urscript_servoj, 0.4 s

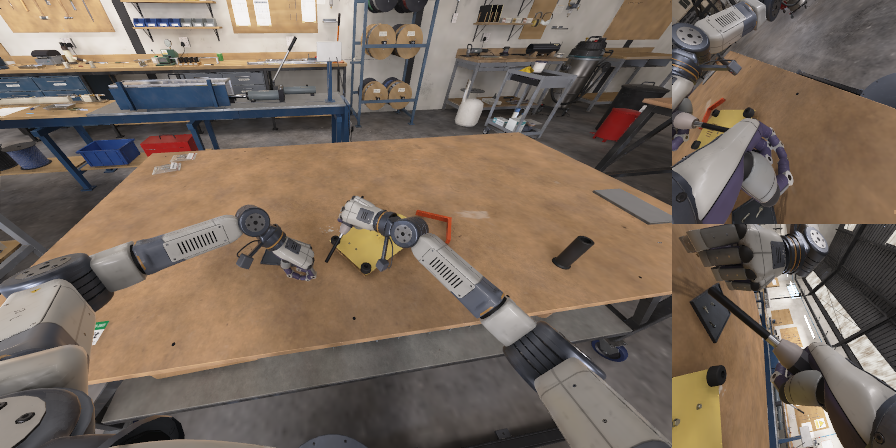R joints 50 17 -55 83 73 -24 -69, 664 96 138, 73 39 -56, -14 89 44, 0, tips 35 64 103, 20 38 68, 6 37 67, -9 32 63, -22 31 61. L joints 54 57 -66 105 96 -62 -48, 475 191 40, -1 2 -100, -9 100 3, 0, tips 18 -41 105, 19 -54 107, 6 -45 63, -10 -43 56, -22 -42 51. Torso joints 625. Base. Head 12 42. Camera 132 17 583, 73 15 -67, 20 -98 0
servoj([0.8720, 0.2939, -0.9673, 1.4443, 1.2793, -0.4236, -1.2129]) # right
rq_move(255) # right
set_thumb([0.035, 0.064, 0.103]) # right
set_index([0.020, 0.038, 0.068]) # right
set_middle([0.006, 0.037, 0.067]) # right
set_ring([-0.009, 0.032, 0.063]) # right
set_little([-0.022, 0.031, 0.061]) # right
servoj([0.9457, 0.9915, -1.1506, 1.8254, 1.6670, -1.0873, -0.8362]) # left
rq_move(255) # left
set_thumb([0.018, -0.041, 0.105]) # left
set_index([0.019, -0.054, 0.107]) # left
set_middle([0.006, -0.045, 0.063]) # left
set_ring([-0.010, -0.043, 0.056]) # left
set_little([-0.022, -0.042, 0.051]) # left
set_torso([0.625])
set_base([0.000, 0.000, 0.0000])
set_head([0.2061, 0.7314])

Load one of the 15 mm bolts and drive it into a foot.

servoj([0.7790, 0.2776, -0.9599, 1.5418, 1.0520, -0.4288, -1.0495]) # right
set_thumb([0.035, 0.066, 0.102]) # right
set_index([0.022, 0.047, 0.058]) # right
set_middle([0.005, 0.046, 0.058]) # right
set_ring([-0.010, 0.043, 0.052]) # right
set_little([-0.021, 0.039, 0.046]) # right
servoj([0.8019, 1.0901, -1.0796, 1.9514, 1.7543, -0.9303, -1.3562]) # left
set_thumb([0.019, -0.046, 0.102]) # left
set_index([0.020, -0.051, 0.106]) # left
set_ring([-0.010, -0.043, 0.057]) # left
set_little([-0.022, -0.041, 0.052]) # left
set_base([0.000, 0.000, 0.0004])
set_head([0.2051, 0.7314])
